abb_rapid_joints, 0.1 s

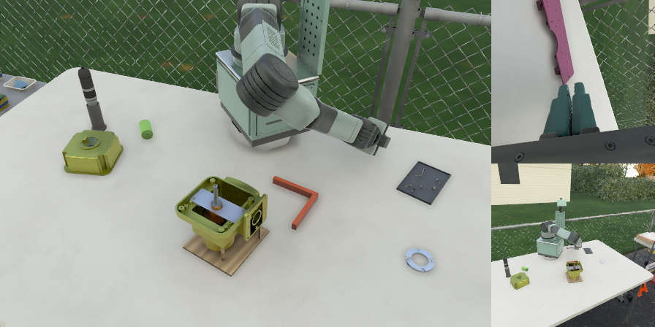R joints -62 89 50 119 -29 15 -2, -278 234 39, -74 -34 -58, -52 -24 82, 7. Camera 514 995 810, -32 -69 -65, -91 42 0
MoveAbsJ [-61.6,89.0,50.4,118.8,-29.1,15.0,-2.2], vmax, fine, tool0;
g_MoveTo 6.9;

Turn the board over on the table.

MoveAbsJ [-61.6,89.0,50.3,118.8,-29.1,15.0,-2.2], vmax, fine, tool0;
g_MoveTo 8.5;
